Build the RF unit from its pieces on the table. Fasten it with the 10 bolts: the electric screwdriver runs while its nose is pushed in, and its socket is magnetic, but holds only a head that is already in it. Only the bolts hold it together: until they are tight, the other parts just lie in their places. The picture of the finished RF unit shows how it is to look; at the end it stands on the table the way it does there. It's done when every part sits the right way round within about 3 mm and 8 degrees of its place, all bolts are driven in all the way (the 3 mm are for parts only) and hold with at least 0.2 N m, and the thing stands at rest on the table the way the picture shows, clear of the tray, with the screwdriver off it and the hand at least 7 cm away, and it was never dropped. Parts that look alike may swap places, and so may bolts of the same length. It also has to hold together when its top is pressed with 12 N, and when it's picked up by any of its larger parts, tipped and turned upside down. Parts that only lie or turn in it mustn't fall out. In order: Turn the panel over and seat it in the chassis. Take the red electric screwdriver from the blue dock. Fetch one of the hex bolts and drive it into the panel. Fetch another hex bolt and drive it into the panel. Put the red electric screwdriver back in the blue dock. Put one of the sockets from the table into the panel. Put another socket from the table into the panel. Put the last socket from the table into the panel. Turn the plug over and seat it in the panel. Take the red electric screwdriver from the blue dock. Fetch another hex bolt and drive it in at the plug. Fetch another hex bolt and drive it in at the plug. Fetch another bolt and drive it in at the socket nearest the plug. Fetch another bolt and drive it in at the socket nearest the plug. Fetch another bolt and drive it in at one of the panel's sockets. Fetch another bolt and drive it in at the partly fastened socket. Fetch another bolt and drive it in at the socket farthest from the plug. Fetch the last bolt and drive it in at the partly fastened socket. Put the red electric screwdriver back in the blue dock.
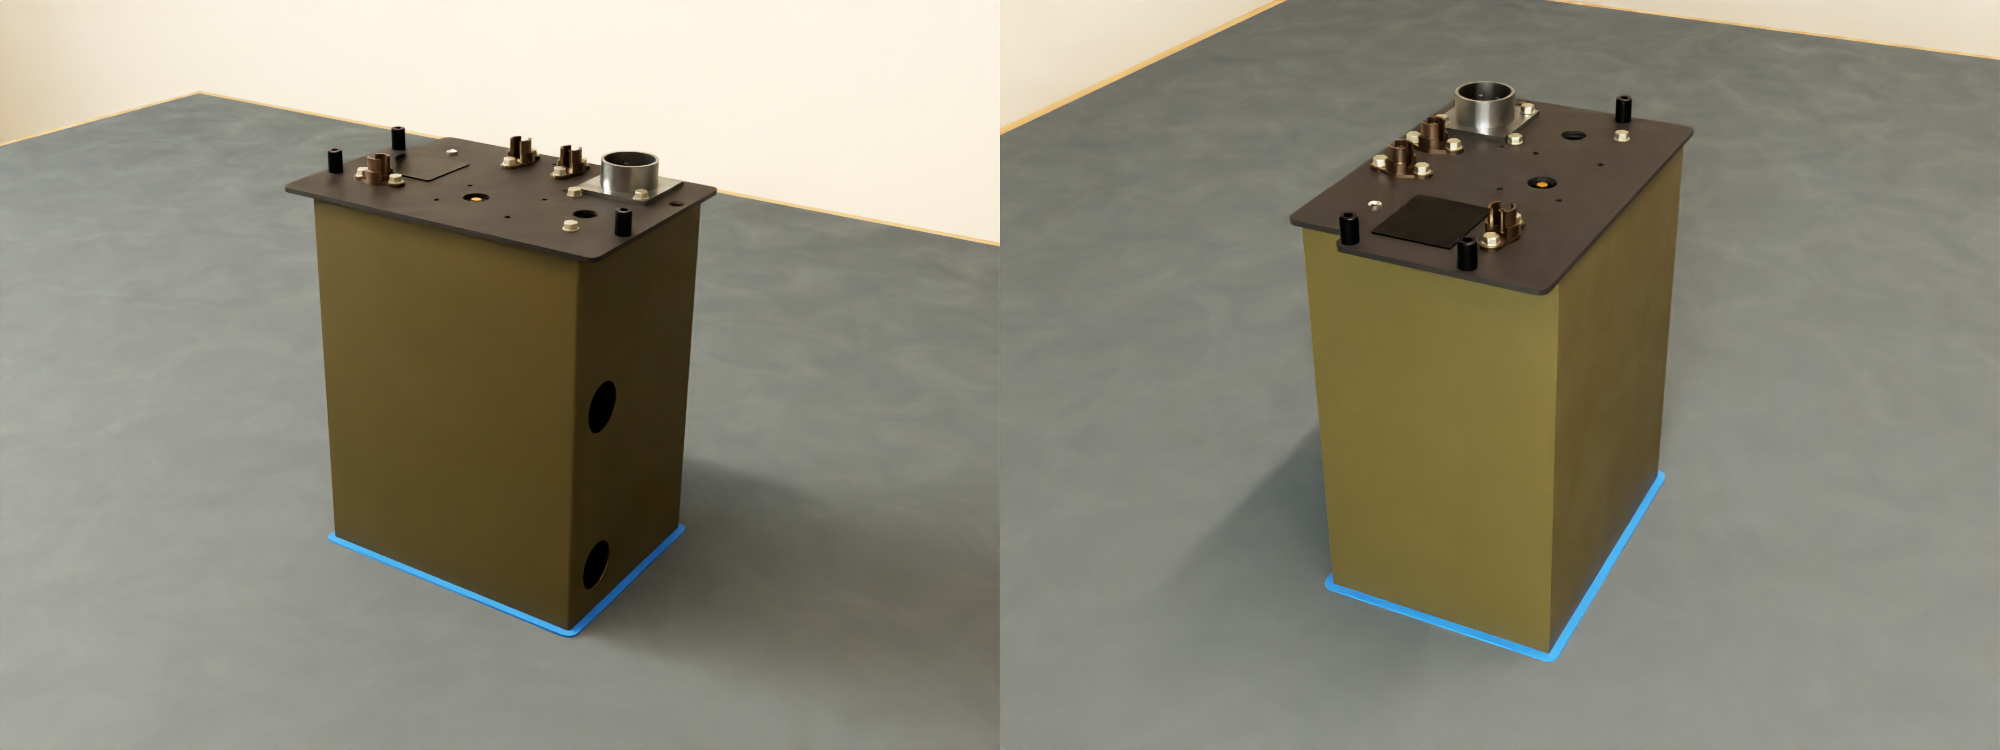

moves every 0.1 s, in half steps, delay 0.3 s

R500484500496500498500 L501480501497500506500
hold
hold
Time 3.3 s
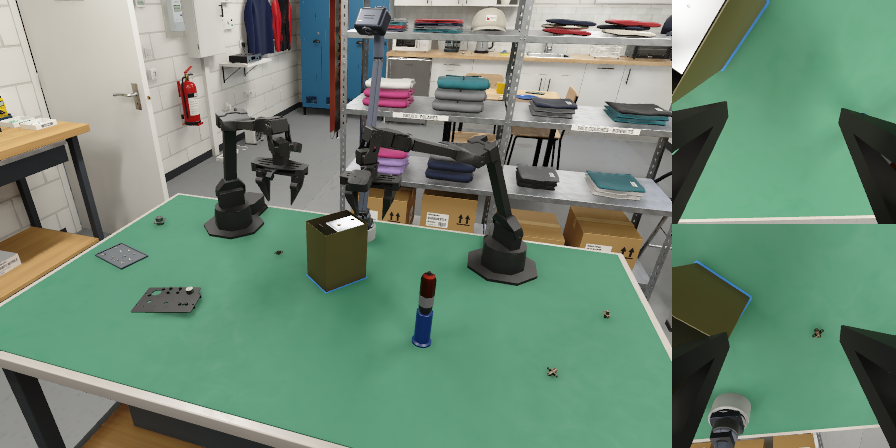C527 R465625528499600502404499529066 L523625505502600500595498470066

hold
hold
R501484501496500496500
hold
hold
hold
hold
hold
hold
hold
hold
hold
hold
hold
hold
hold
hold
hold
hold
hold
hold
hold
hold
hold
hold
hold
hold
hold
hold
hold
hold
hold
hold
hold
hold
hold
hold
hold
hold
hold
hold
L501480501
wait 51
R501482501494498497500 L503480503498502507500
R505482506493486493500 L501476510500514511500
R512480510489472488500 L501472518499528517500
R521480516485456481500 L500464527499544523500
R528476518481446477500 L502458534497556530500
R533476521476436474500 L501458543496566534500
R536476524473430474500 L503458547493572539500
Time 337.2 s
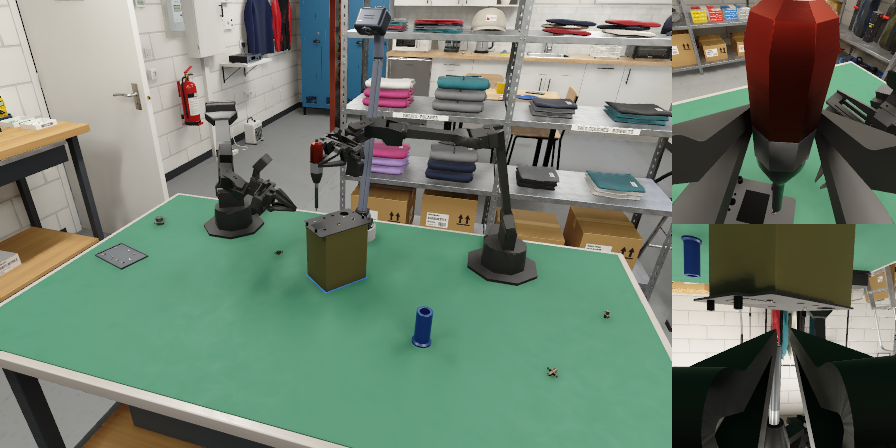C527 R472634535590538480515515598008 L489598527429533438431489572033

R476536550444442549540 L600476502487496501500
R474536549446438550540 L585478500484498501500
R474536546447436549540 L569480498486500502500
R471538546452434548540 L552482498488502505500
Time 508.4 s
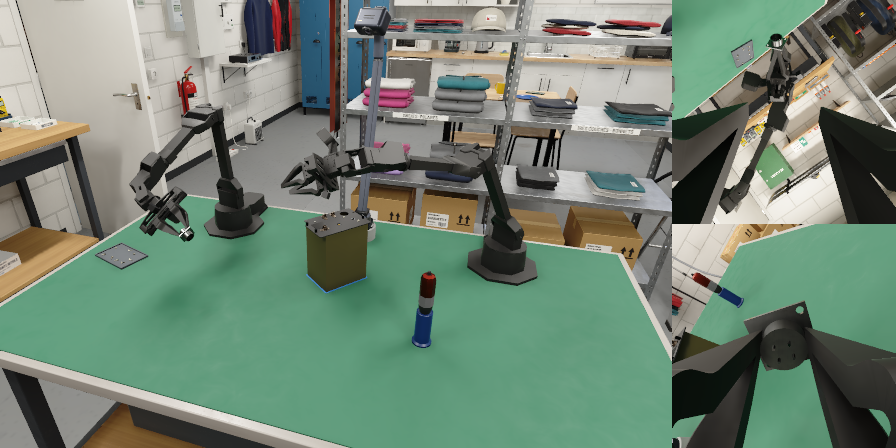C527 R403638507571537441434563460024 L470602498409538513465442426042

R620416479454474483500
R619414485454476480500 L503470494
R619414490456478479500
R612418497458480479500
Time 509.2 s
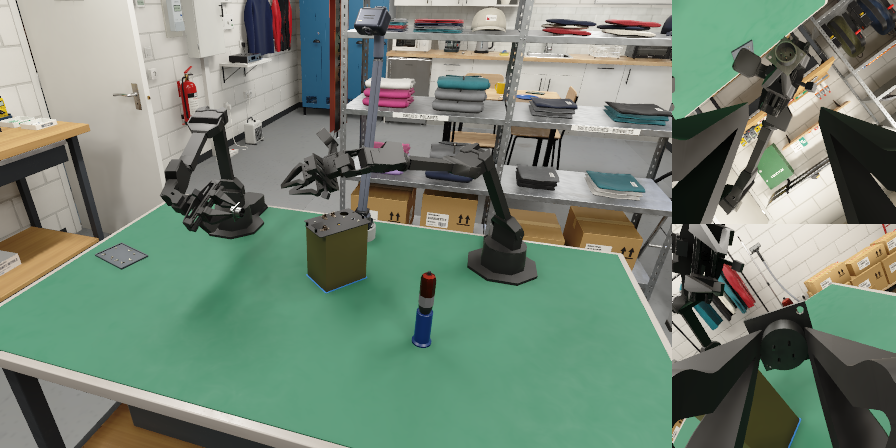C527 R440619500589500455460544420024 L470603498409538514465442426042

R548452507478494488500
R535460506483496491500
R520468504
hold
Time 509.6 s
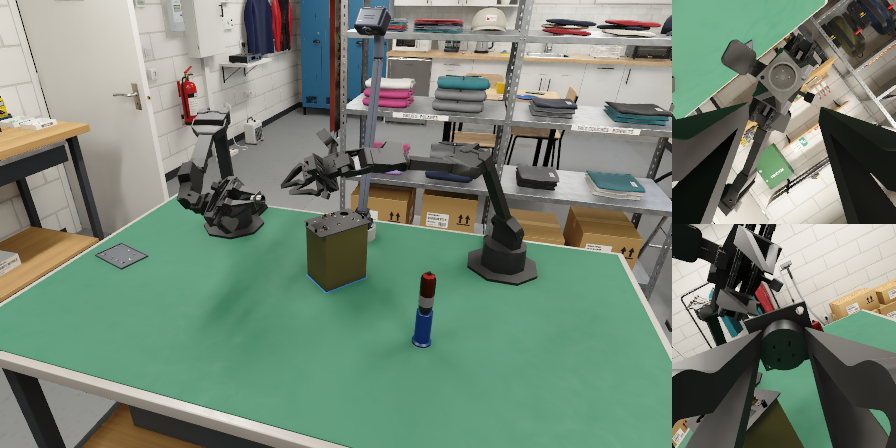C527 R453612501592486463470535412024 L470603498409538514465442426042

hold
hold
hold
hold
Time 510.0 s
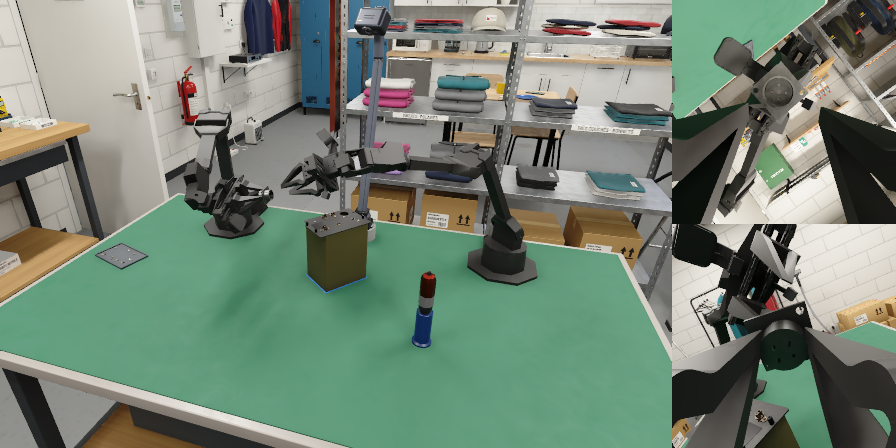C527 R457610502592482465472532410024 L470603498409538514465442426042

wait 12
L499470499
L487472507498500507500
L473476515500500506500
L465482521
L462486527
L468486524
L475484517
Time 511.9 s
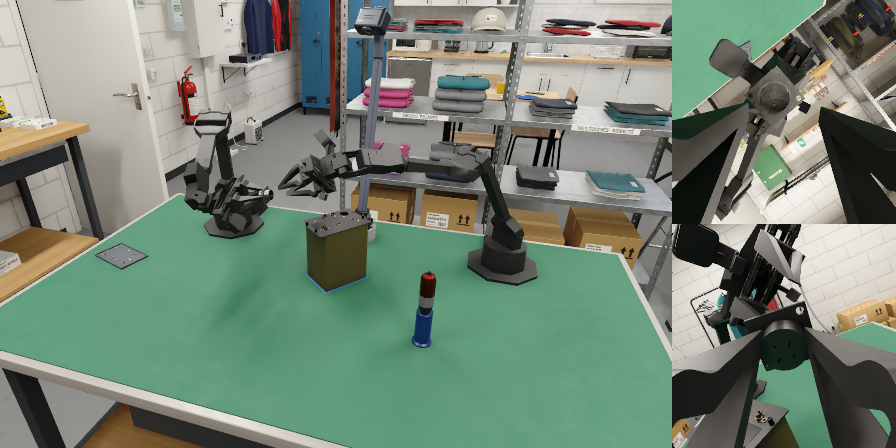C527 R457610502592482465472532410024 L468603498409538513466443426042

hold
hold
hold
hold
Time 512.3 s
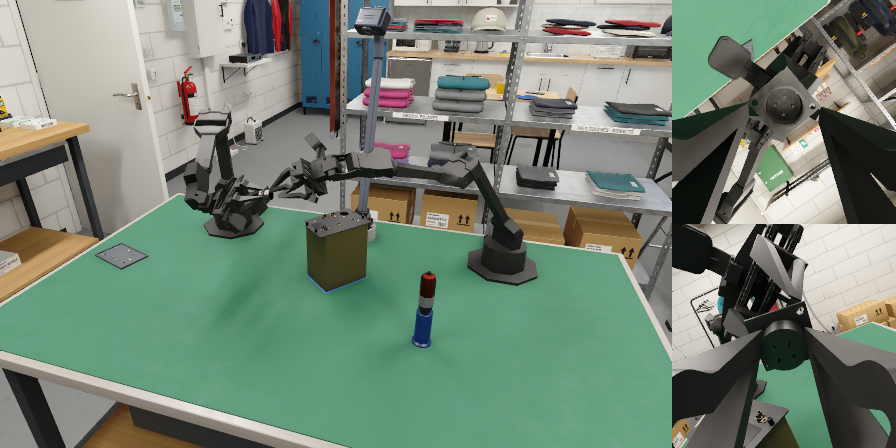C527 R457610502592482465472532410024 L462606500409539514465443426042

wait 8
L498468510
L494468511
L488470511
L487474512
L490474512
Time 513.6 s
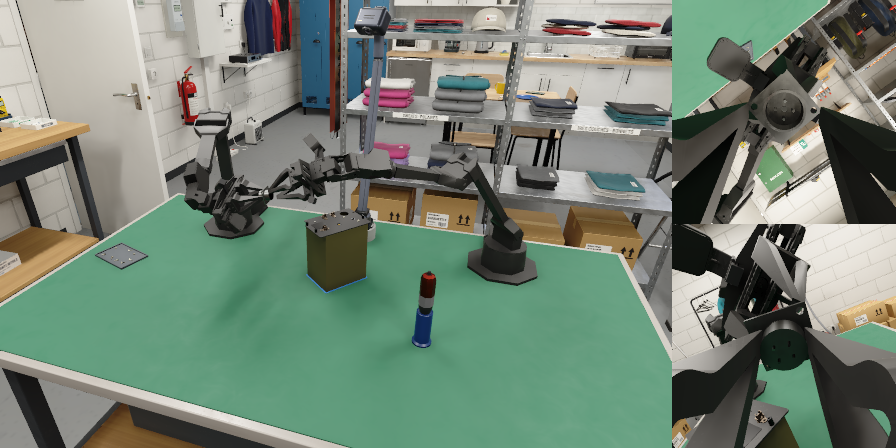C527 R457610502592482465472532410024 L462607500409539513465443426042

L494472511498502507500
hold
hold
hold
